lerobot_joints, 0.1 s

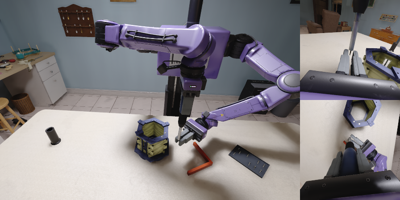R joints 107 24 85 94 70 110 120, 478 -31 326, -1 0 -100, -100 -7 1, 35. L joints 75 33 53 111 -76 64 114, 470 -27 145, 71 -71 -5, -71 -71 0, 11. Torso joints 790. Base. Camera 889 -95 620, -82 -12 -56, -15 99 1
{"right_j1.pos": 107.0, "right_j2.pos": 23.5, "right_j3.pos": 84.5, "right_j4.pos": 93.9, "right_j5.pos": 70.4, "right_j6.pos": 110.0, "right_j7.pos": 119.9, "right_grip.pos": 37, "left_j1.pos": 74.8, "left_j2.pos": 33.1, "left_j3.pos": 52.8, "left_j4.pos": 110.9, "left_j5.pos": -75.9, "left_j6.pos": 64.4, "left_j7.pos": 114.2, "left_grip.pos": 12, "t1.pos": 790.4, "forward.pos": 0.0, "left.pos": 0.0, "turn_left.pos": 0.0}

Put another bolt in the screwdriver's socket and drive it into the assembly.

{"right_j1.pos": 109.4, "right_j2.pos": 24.4, "right_j3.pos": 85.0, "right_j4.pos": 93.9, "right_j5.pos": 71.4, "right_j6.pos": 112.2, "right_j7.pos": 118.1, "right_grip.pos": 26, "left_j1.pos": 76.2, "left_j2.pos": 36.3, "left_j3.pos": 51.0, "left_j4.pos": 114.6, "left_j5.pos": -74.7, "left_j6.pos": 63.4, "left_j7.pos": 113.0, "left_grip.pos": 12, "t1.pos": 790.6, "forward.pos": 0.0, "left.pos": 0.0, "turn_left.pos": 0.0}
